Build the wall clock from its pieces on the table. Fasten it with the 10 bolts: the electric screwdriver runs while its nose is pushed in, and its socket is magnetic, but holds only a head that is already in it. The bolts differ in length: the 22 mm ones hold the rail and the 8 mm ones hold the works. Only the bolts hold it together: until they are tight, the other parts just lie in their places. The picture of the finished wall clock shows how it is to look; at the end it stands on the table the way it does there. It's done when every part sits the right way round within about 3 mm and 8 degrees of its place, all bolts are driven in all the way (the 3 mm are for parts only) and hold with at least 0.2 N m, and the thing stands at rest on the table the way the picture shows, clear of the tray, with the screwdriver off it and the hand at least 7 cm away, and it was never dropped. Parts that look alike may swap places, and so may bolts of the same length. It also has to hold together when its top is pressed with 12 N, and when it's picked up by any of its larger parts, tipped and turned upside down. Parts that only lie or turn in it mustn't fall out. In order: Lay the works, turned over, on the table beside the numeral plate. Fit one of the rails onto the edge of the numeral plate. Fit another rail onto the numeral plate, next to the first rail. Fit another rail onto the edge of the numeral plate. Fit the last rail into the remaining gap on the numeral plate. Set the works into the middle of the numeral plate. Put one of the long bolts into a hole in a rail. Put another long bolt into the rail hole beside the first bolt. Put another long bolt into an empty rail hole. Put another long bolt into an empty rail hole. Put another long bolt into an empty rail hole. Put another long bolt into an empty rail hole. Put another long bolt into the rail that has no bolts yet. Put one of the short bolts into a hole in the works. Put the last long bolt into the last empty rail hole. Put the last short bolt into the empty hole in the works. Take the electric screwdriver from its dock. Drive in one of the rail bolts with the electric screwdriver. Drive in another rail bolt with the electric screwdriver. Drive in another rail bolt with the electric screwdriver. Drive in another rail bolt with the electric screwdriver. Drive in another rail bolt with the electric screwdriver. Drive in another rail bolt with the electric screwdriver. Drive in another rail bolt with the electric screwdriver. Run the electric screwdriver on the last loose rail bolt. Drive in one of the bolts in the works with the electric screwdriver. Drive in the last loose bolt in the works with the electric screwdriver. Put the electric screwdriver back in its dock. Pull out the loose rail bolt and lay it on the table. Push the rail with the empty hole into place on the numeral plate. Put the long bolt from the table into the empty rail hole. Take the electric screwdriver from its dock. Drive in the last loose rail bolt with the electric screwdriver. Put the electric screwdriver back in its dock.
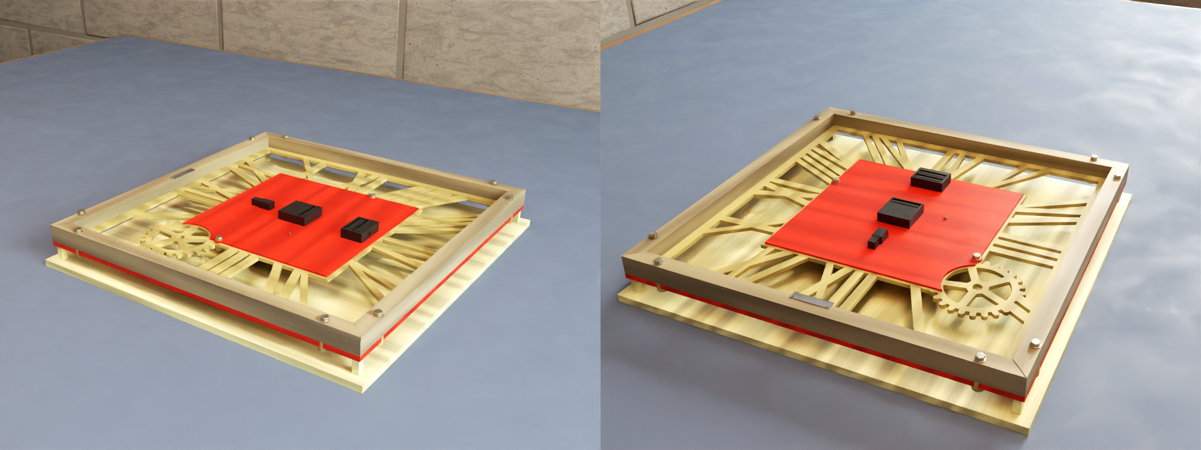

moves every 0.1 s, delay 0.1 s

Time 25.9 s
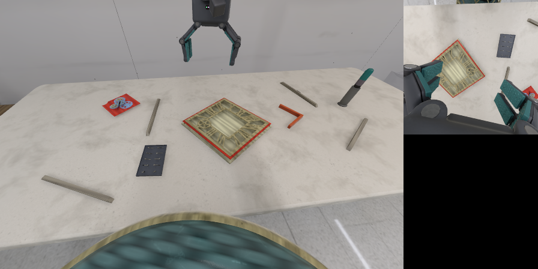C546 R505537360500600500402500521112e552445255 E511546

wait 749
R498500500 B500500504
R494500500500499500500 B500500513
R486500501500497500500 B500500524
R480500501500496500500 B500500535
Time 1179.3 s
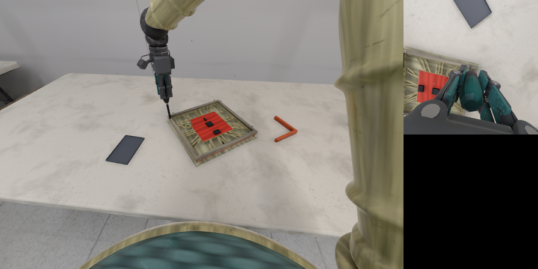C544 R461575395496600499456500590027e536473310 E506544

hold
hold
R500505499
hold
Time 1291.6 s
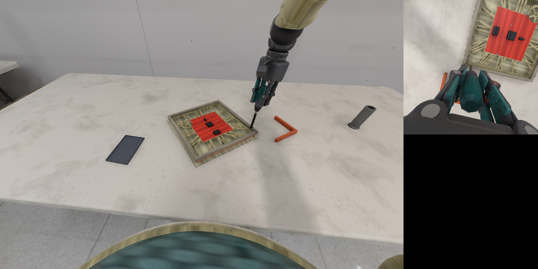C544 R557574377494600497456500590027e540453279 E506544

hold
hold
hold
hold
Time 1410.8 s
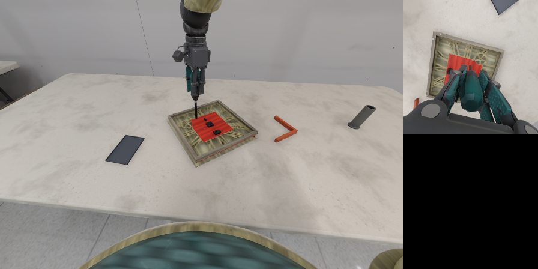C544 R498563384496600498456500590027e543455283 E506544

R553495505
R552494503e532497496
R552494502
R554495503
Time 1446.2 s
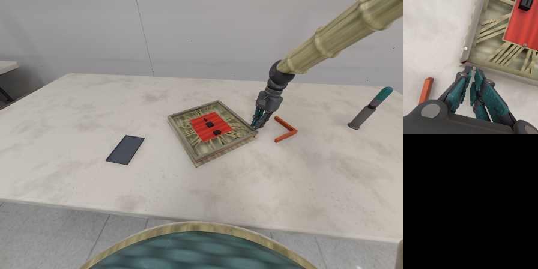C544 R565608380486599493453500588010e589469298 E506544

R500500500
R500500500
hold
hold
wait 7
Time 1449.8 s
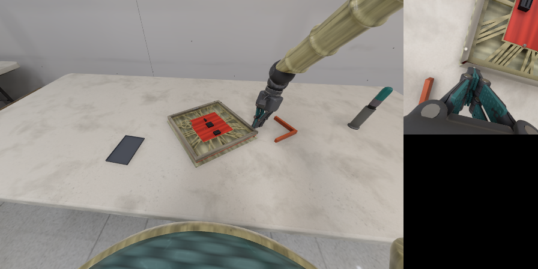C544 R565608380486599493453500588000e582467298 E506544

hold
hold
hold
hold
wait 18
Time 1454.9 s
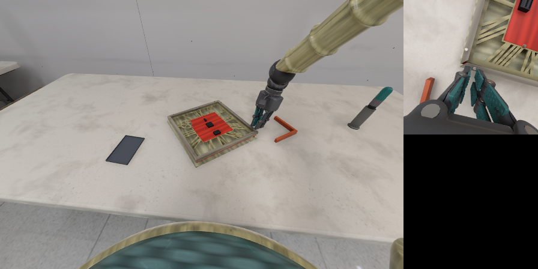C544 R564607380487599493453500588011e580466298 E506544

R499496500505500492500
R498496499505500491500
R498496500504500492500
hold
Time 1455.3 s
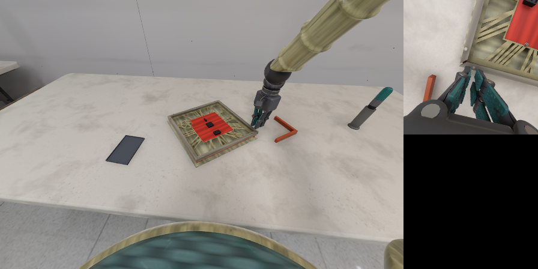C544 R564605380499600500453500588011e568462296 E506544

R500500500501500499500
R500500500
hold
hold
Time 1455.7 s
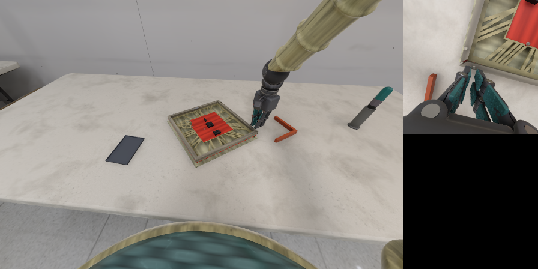C544 R564605380500600501453499588011e566462295 E506544

hold
hold
R500500500
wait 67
R499501499
R498502499
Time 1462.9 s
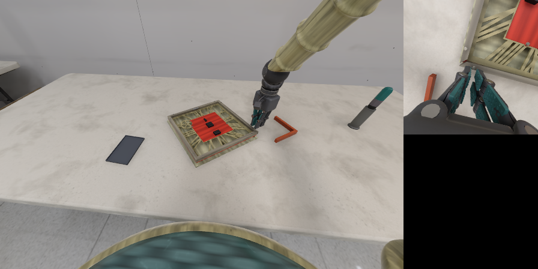C544 R564606380500600501453499588011e566462295 E506544

R498502499
hold
R499501500
hold
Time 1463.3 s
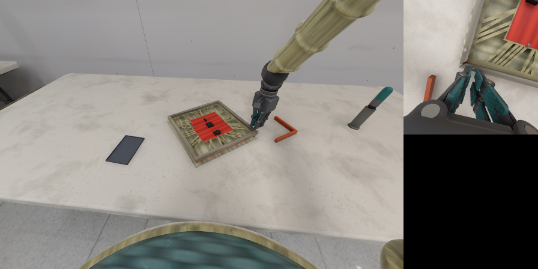C544 R563606379500600501453499588011e566462296 E506544

R500501500
R500501500
R500502500
hold
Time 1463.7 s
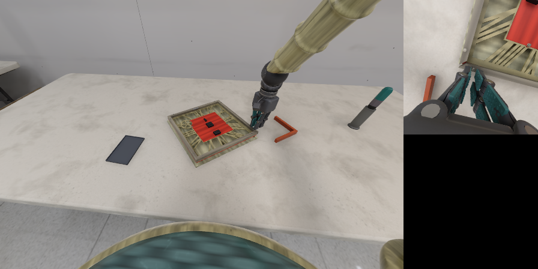C544 R563607380500600501453499588011e566462296 E506544

hold
hold
hold
hold
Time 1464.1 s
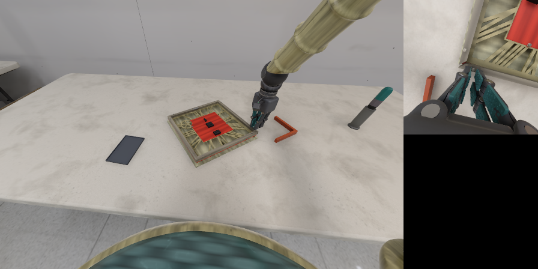C544 R563607380500600501453499588011e566462296 E506544

hold
hold
hold
hold
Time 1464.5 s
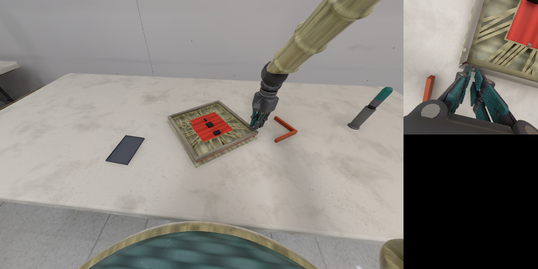C544 R563607380500600501453499588011e566462296 E506544

hold
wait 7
R500500500500500500496
hold
hold
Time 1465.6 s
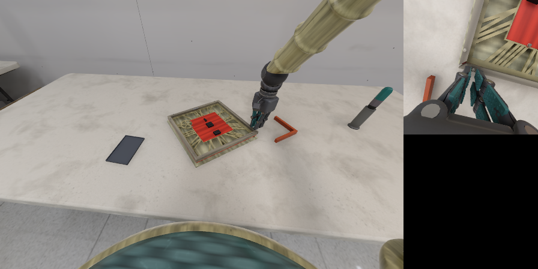C544 R563607380500600500453499588006e566462296 E506544

hold
hold
hold
hold
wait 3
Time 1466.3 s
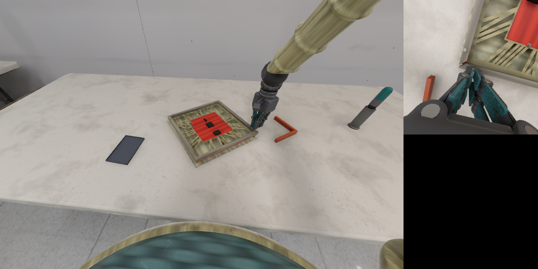C544 R563607380500600500453499588005e566462296 E506544

hold
hold
hold
hold
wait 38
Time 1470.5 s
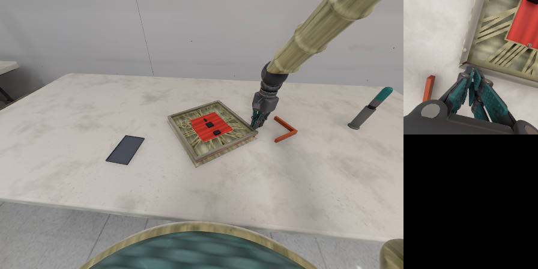C544 R563607380500600500453499588005e566462296 E506544

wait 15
R500499500
R500498500
R499497500
R499497500
R499497500
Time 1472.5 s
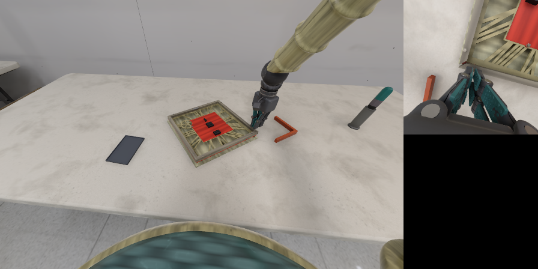C544 R563606380500600500453499588005e566462296 E506544

R499496500
R499495500
R500496500
hold
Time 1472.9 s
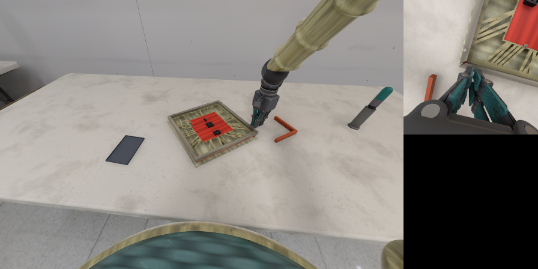C544 R563605380500600501453499588005e566462295 E506544

hold
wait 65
R500496500
R500490500
R500483500
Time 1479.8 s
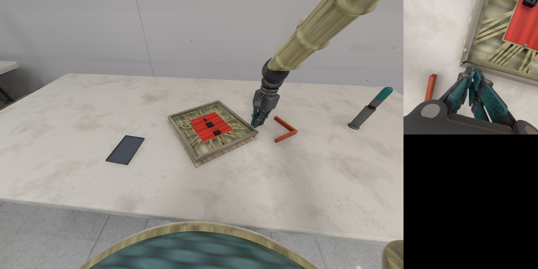C544 R563604380500600500453499588006e566461293 E506544

R500480500
R501483503501496501500
R504489509503490504500
R506496514506486506500
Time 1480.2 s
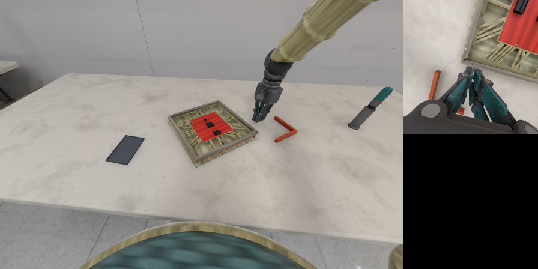C544 R564596381498600502449498586005e571459289 E506544

R508501517507484506500
R507502517507483506500
R507502517508483506500
R508503516509484506500
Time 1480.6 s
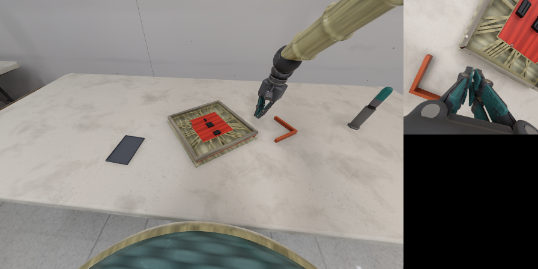C544 R567596388488599510431484570005e590464290 E506544

R506502517510484506500
R506501517510484505500
R507502517510484504500e546523500
R507502517510485504500
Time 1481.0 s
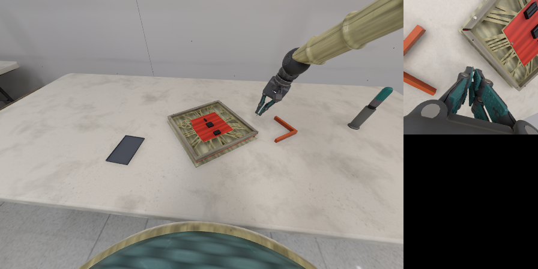C544 R570597395477595520418470548005e609473290 E506544

R506501517511485504500
R506501517512485504500
R507501516512485503500
R508501516512485503500
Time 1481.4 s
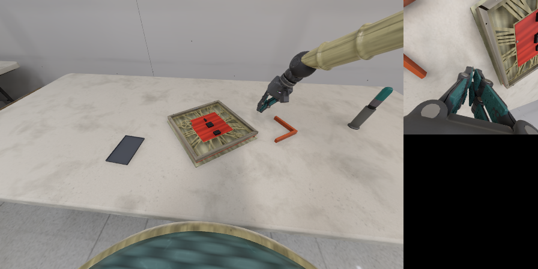C544 R573598403467590528411460522005e626484289 E506544

R507501516512486503500
R507502516513486502500
R507502517514486502500
R507502518514487502500
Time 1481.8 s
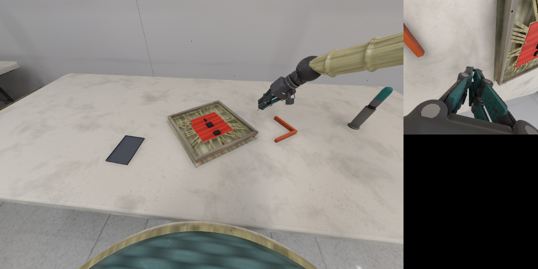C544 R576599410457583536410456495005e641498289 E506544

R507502518514487501500
R506501518515487501500
R506500517515488501500
R507501517515489501500
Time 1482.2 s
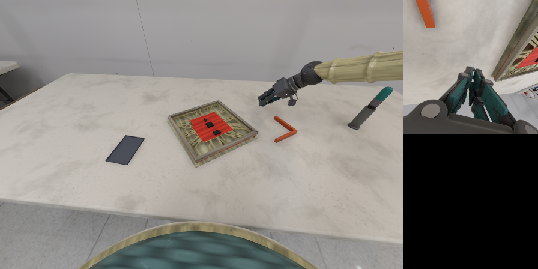C544 R579599417448574543415459468005e652514289 E506544

R507502516516489501500
R507503516516489500500
R508503516517489500500
R507502516517490499500
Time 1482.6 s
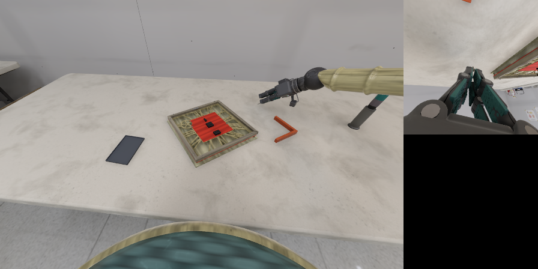C544 R583600425441564549422469446005e660531289 E506544

R507501515517490499500
R507500516517491499500
R507502517517492499500
R506508515516493499500
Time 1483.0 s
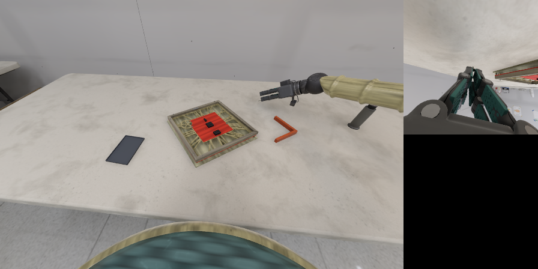C544 R586601432435552555430487429005e664547290 E506544

R504516511513494500500
R502520507508497500500
R500520503
R499513500501500500500
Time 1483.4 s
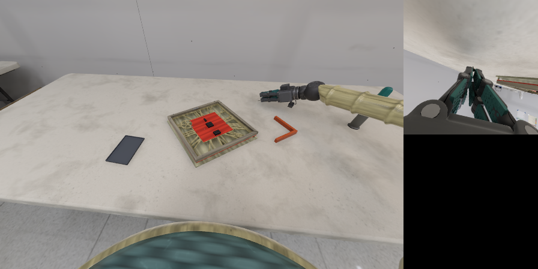C544 R588608436431544557436499423005e665559291 E506544

hold
hold
hold
hold
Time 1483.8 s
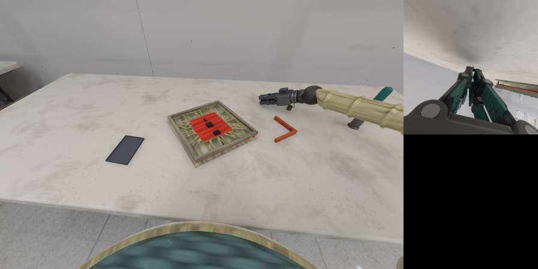C544 R588610436431544558436500423005e666560291 E506544

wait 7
R500500500
R500503500
R500505500
R500505500
R500503500
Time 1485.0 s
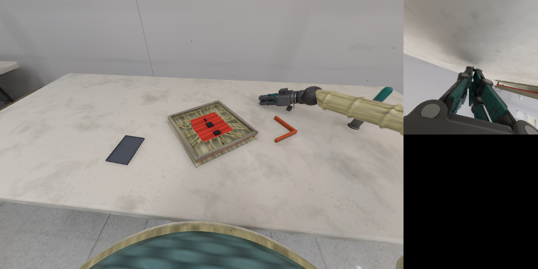C544 R588612436431544558436500423005e666561291 E506544

R500502500
R500503499
R500504499500500500500
R500504499
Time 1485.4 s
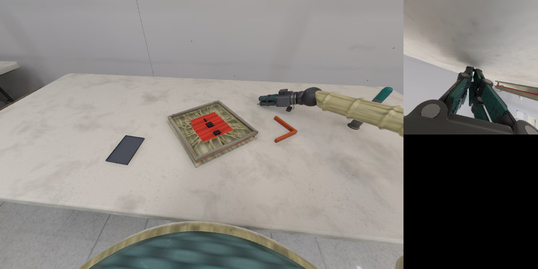C544 R589613436431544558436500423006e666561291 E506544

R499499500
hold
hold
hold
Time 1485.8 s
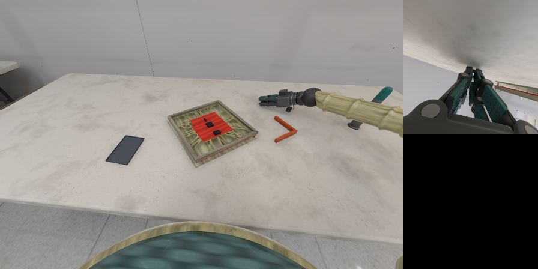C544 R589613436431544558436500423006e666561291 E506544

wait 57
R499500500
R499501500
hold
R500500500
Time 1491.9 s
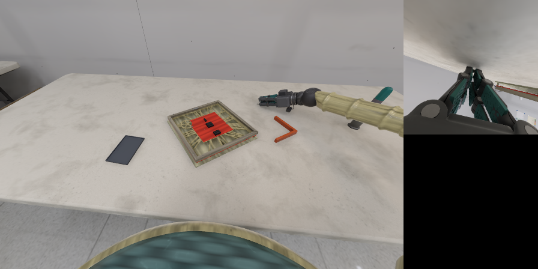C544 R589613436431544558436500423006e666561291 E506544

hold
hold
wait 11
R499500500500500500507
hold
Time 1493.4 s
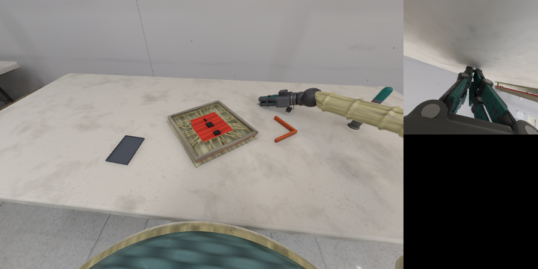C544 R589613436431544558436500423011e666561291 E506544

hold
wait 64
R500498500
R500490500
R499481498500500500522
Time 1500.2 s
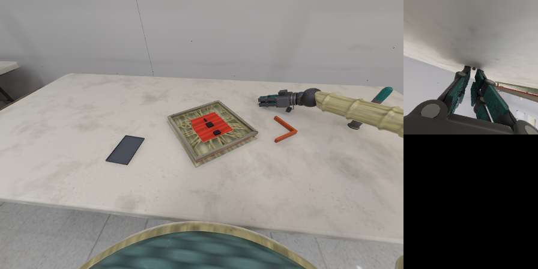C544 R589613436431544558436500423013e666561291 E506544

R494474492498501498500
R489471484494502496500
R480477471490503493500e498456489
R475487461487505490500e498457486
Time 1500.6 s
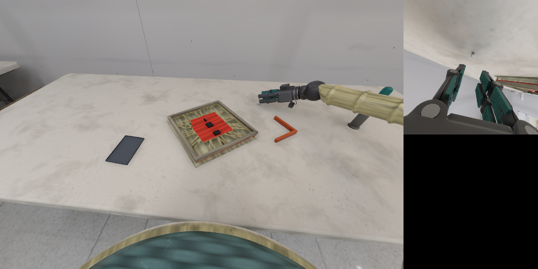C544 R585602431434549557434497425035e666547288 E506544

R475494457486506489500e496461486
R476496457486506489500e493461489
R477495458487506489500
R478493459487506489500
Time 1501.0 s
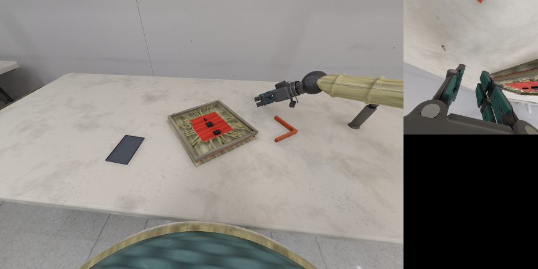C544 R575599413447568550427494432035e663529282 E506544

R476492458487507489500e477446496
R474492457486508488500
R473493456487508487500e465444499
R474494455487508487500
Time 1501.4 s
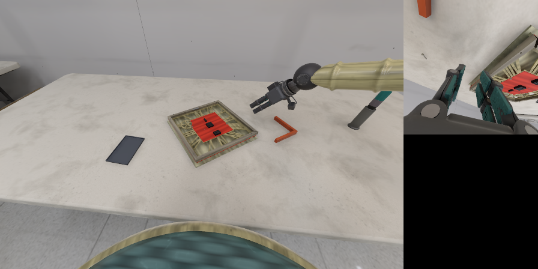C544 R564596395464584541419494442035e651505280 E506544

R478500459489508488500
R482508468491507490500e467466507
R487515480494504494500
R493519492496501497500
